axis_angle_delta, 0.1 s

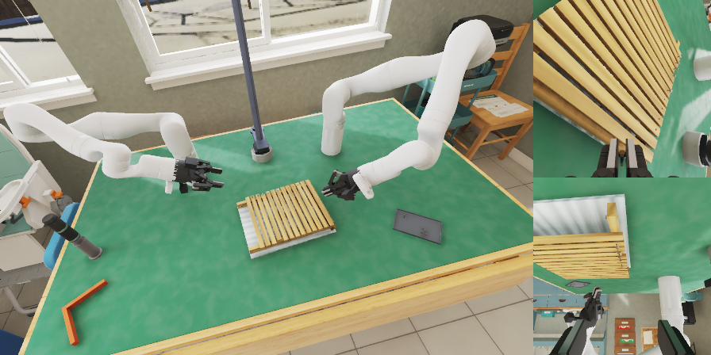R 277 -199 190, 1 87 -50, -100 1 0, 62. L 375 185 96, -35 -66 -67, -55 -44 72, 6. Camera 908 -95 795, -69 8 -72, 21 97 -10

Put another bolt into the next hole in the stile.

right rotation: -0.97 0.24 0.05 0.1
left position: -1.8 -2.8 0.4; rotation: -0.61 -0.50 -0.62 17.6; gripper: 0.5
